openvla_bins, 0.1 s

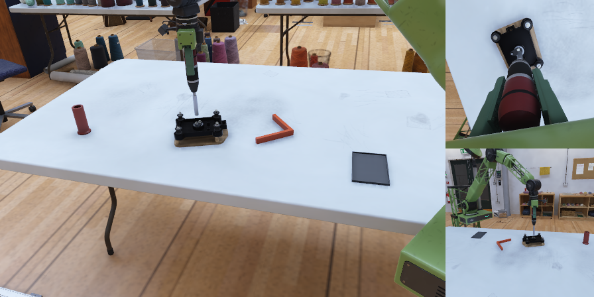R -95 -237 1219, 5 85 53, 5 -53 85, 38. Base. Camera 653, -7 -85 -52

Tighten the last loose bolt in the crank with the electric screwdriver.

130 130 128 128 128 128 0 128 128 128
